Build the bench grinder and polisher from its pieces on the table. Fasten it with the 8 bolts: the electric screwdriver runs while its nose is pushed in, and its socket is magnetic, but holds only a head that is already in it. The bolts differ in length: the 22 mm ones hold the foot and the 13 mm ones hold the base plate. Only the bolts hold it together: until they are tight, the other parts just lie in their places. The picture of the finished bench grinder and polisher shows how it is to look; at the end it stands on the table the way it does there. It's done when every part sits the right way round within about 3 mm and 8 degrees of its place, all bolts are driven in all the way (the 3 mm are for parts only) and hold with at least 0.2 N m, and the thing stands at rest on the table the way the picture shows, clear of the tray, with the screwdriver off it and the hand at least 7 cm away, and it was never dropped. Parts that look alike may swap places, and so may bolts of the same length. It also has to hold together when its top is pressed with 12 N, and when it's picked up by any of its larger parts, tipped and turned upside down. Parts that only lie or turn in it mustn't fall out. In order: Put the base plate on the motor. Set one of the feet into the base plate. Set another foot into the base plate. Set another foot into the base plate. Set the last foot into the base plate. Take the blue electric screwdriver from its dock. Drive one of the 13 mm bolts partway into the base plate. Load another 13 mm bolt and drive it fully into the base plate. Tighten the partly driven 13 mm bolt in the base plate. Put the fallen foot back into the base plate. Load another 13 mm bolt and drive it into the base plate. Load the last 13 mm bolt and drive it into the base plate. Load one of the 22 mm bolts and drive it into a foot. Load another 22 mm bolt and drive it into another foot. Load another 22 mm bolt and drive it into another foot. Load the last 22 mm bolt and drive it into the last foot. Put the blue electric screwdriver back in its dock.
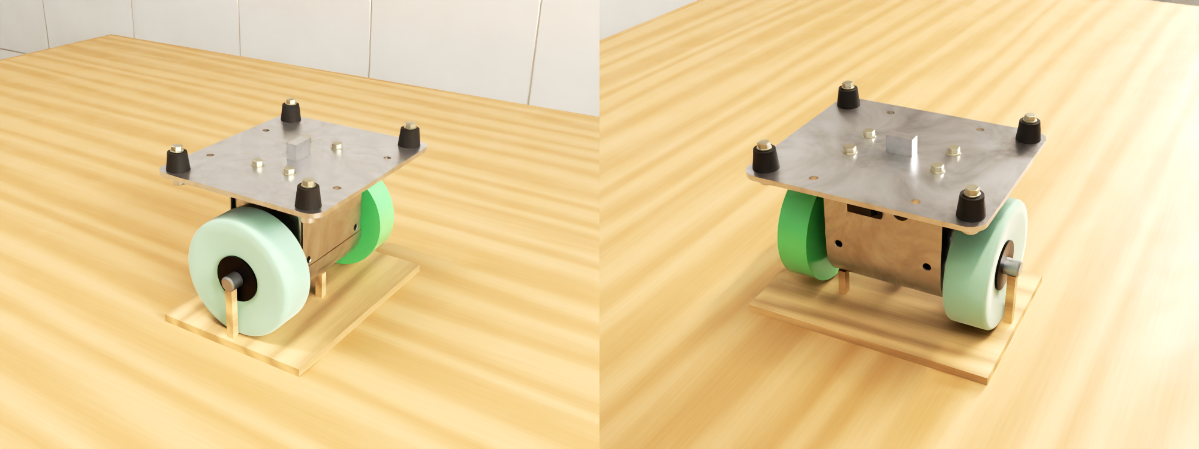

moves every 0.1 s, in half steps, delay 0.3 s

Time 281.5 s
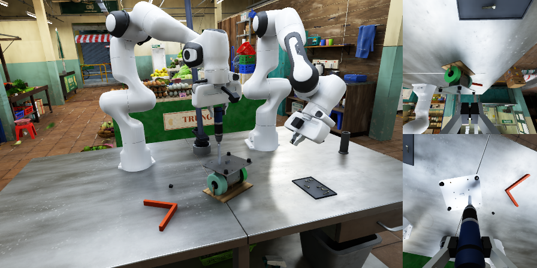C518 R512557479500600500416500445031e423471552 L584590483440579485526501403003e588472577

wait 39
R500500500
R500494500
R500482500
R500466500
R504454499
R516448496502500492500
R529448494505500483500
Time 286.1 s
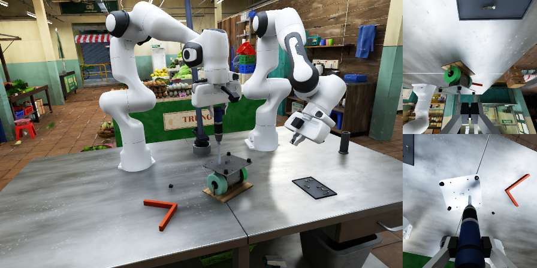C518 R512556479500600500416500445031e423471552 L584590483440579485526501403003e588472577

R545464490508500473500
R557482490509500469500
R560494488510502465500
R562496489509502463500
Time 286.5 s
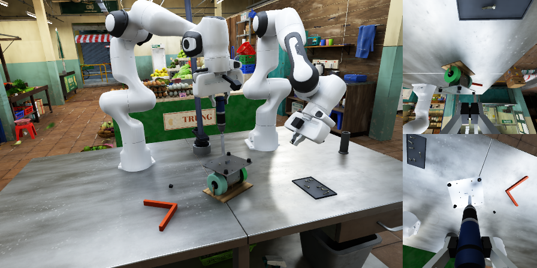C518 R515546478507600501417506445031e422471554 L584590483440579485526501403003e588472577

R562500489509500463500
R562500489508500465500
R562498489508500465500
R561500491508500465500
